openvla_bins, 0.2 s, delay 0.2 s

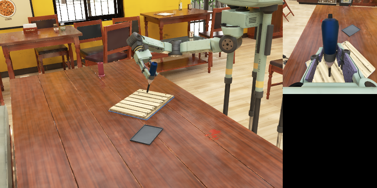R 54 -109 1588, 39 82 -43, -89 21 -41, 37. Base. Camera 690, -5 -92 -39

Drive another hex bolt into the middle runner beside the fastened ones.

156 146 110 154 103 138 42 128 128 128
